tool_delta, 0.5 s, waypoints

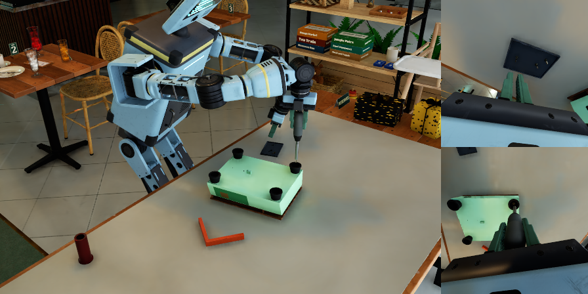R 250 772 1458, 0 100 0, 96 0 -28, 32. L 192 996 1803, -30 95 7, -25 0 -97, 9. Base. Camera 1060, -2 51 86, 100 4 0

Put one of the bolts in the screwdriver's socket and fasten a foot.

R500500499500500500468 L506497520498496492501 B500500500
